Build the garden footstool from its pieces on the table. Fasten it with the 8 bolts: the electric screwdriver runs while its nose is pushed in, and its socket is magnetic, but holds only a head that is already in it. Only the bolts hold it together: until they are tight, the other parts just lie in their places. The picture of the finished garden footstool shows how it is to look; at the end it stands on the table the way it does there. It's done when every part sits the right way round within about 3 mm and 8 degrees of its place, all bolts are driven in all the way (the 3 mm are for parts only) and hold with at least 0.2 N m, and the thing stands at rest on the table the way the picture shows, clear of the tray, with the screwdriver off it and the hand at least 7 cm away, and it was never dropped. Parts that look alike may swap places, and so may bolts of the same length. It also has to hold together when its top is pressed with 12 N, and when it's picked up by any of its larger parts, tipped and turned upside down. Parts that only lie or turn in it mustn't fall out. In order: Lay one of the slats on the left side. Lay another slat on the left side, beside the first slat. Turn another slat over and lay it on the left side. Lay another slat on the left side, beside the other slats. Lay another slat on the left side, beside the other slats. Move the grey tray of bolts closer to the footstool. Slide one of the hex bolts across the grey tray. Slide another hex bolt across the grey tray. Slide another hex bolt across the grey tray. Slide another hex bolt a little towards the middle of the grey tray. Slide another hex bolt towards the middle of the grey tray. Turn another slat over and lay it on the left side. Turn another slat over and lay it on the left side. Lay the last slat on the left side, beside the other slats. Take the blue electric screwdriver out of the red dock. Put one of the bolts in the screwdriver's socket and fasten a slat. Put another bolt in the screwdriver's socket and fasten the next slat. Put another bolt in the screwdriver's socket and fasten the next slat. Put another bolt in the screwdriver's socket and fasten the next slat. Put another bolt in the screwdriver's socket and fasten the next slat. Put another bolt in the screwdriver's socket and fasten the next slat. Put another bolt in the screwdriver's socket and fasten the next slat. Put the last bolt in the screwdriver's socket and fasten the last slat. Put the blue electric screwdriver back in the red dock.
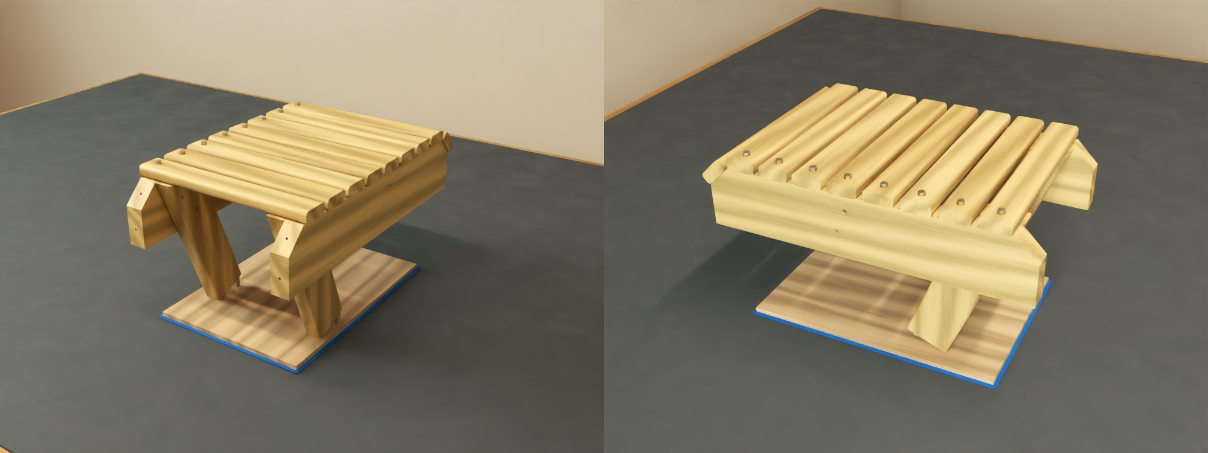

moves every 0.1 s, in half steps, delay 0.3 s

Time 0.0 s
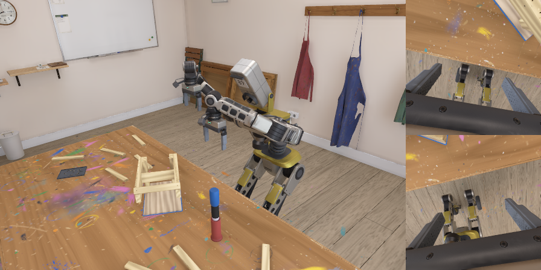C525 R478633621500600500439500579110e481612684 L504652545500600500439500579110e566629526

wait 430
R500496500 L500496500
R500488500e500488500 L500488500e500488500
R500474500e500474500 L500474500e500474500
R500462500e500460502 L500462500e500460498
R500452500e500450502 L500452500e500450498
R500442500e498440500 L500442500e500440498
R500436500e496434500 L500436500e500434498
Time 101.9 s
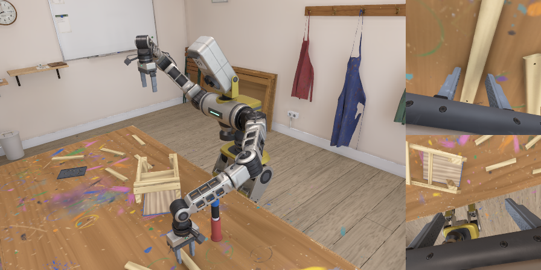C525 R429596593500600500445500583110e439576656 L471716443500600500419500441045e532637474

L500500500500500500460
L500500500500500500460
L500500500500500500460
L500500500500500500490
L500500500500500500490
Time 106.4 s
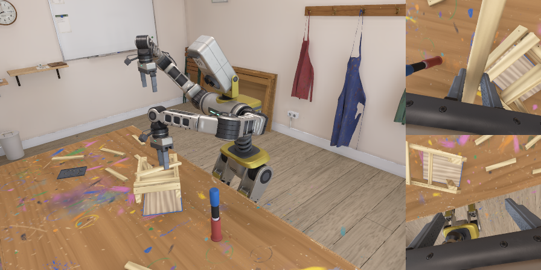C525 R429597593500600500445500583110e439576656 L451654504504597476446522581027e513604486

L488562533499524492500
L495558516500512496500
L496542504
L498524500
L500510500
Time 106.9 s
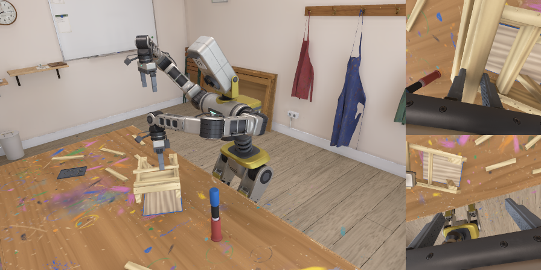C525 R429596593500600500445500583110e439576656 L446667520505595470487531594027e500609494

hold
hold
hold
hold
hold
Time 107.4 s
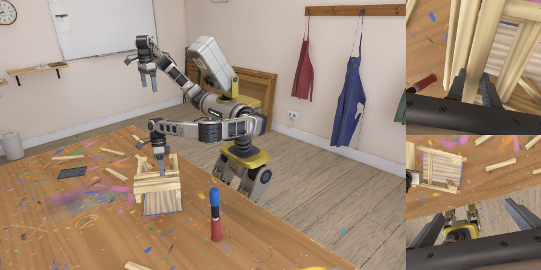C525 R429596593500600500445500583110e439576656 L445673521505595470488531594027e499612494

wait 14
L500502500498500500500
L500506500
L500510502496500500500
L500512502496500502500
L498510502496500502500
L498506500
L498504500
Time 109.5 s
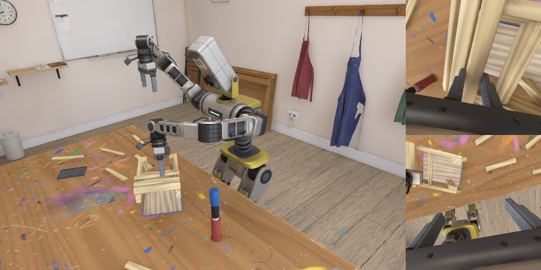C525 R429596593500600500445500583110e439576656 L445674521505595468488532594027e499612495

L500506500
hold
hold
hold
hold
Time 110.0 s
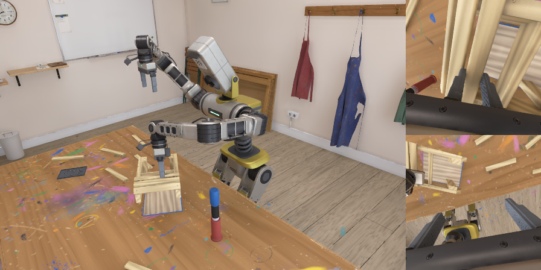C525 R429596593500600500445500583110e439576656 L445676521504594467488534593027e498613495

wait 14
L500500500498500500514
L500500500498500500510
L500498500500500500500
hold
hold
hold
hold
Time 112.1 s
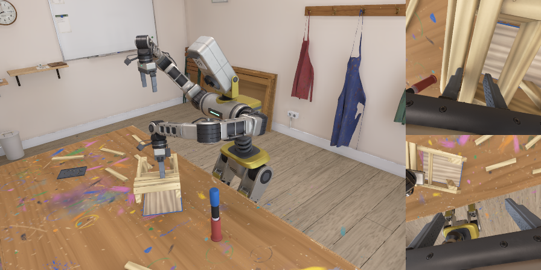C525 R429596593500600500445500583110e439576656 L445676521504594466488534593037e498613495

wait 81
R494508500500504500500 L500490500
R486518501500508500500 L500476502502500500500
R472540502500516500500 L503452508511502507500
R458560503500524500500 L507432514523504514509
R450576504500530500500e481526519 L510424521538504521500
R444582502500534500460 L510428529548506527500
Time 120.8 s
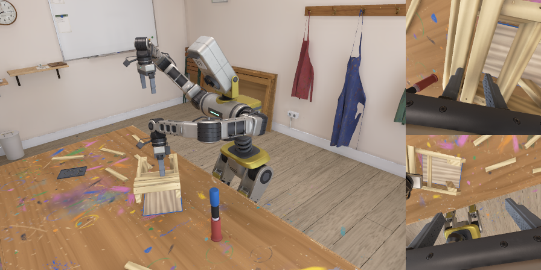C525 R427599594500600500448500586110e439577657 L445673522504595468488533594037e498612495

R440586502500536500460 L511436535552506530500
R438588502500536500460 L511442537554506530500
R440586504500534500476e480528507 L511444539556508530500
R440584504500534500500 L511446541558508530500
R440582504500534502500 L509448541558508530500
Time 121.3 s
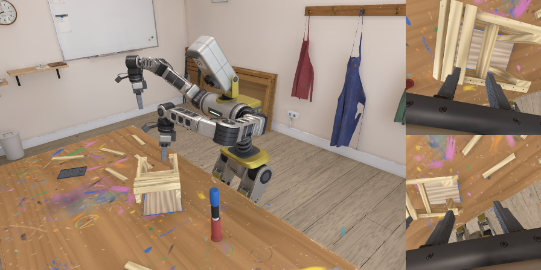C525 R413620594500600500476500597056e433584660 L448654529480598506490492599046e513610484

R440586502500534502500 L509450541556508530500e560546474
R442588502498534500500 L509454541554508530500
R444588502498534500500e477542490 L507458542552506528500
R440590500500534502500 L503468542546506525500
R440588500500534502500 L497478538537506519500e514540497
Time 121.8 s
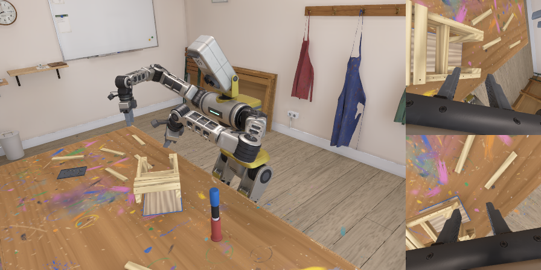C525 R397643595500600501508499600046e427592661 L450640540457572554506443582046e530621474

R442586502500534500500 L494488530523504512500
R442588504500532500500e475550480 L493498521510502505500
R444588502500532502500 L495502512
R446592500498532502500
R450588500498530502500
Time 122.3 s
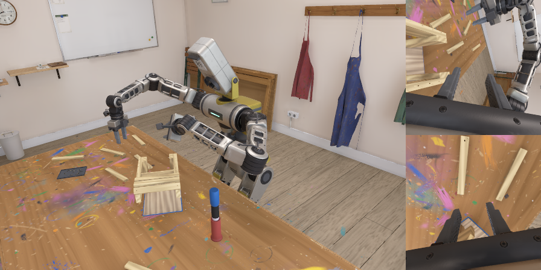C525 R381667596501600501539499592046e422603656 L450633549450543575522422559046e537632473

R454584501500528500500
R464572501500522500500
R474560500500514502500
R484540499498508502500
R492526499
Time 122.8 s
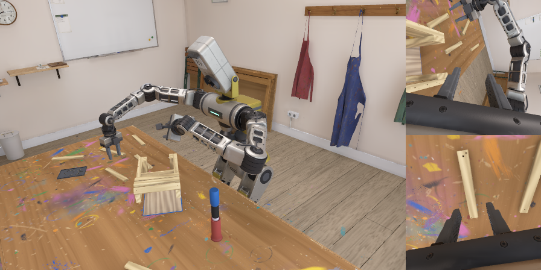C525 R368691596501600501562499578046e416616647 L450634550450542576522422558046e536632473

R496512500
R500504500
hold
hold
hold
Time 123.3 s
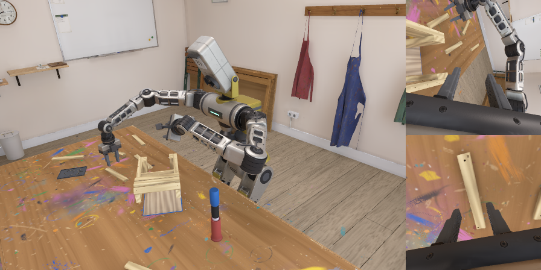C525 R365699596500600500566500575046e415622643 L450634550450542576522422558046e536632473

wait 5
R500502500
R500508500
R500516500
R500530500
R502544498
R502554500
R502556500
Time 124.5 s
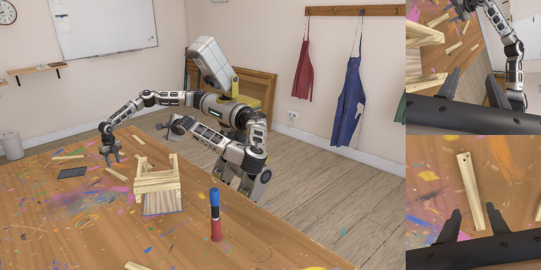C525 R365701596500600500566500575046e415623643 L450634550450542576522422558046e536632473

R502548500
R502538500
R500526500
R500516500
R500508500
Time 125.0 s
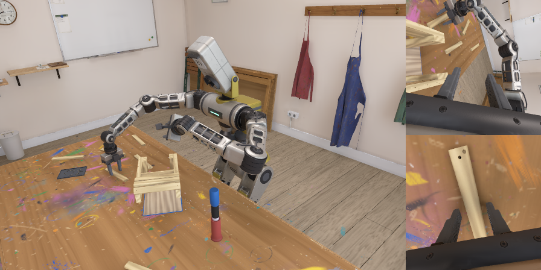C525 R365715596500600500566500575046e414630641 L450634550450542576522422558046e536632473

hold
hold
R500500500500500500460
R500500500500500500460
R500500500500500500472
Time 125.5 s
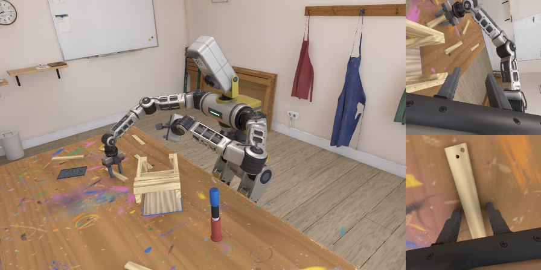C525 R365718596500600500566500575046e414632640 L450634550450542576522422558046e536632473

hold
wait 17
R500494500e500490496
R500480498 Le498506500
R500460498e499474508
R500434502
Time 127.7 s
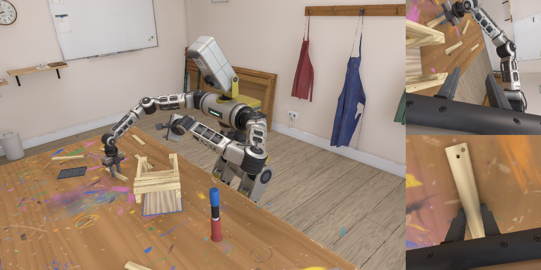C525 R365718596500600500566500575027e414632640 L450634550450542576522422558046e536632473

R502406500500502498500
R508400497498504496500
R510394493494506496500
R513392491492508495500
R519392489487510489500
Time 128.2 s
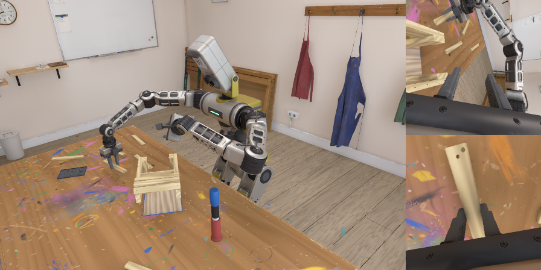C525 R366701596501600499567500574027e415624643 L450634550450542576522422558046e536632473

R527392484483512485500e512458521
R533394482479516483500
R540400477476520478500
R548408473472524472500
R554416468470526468500
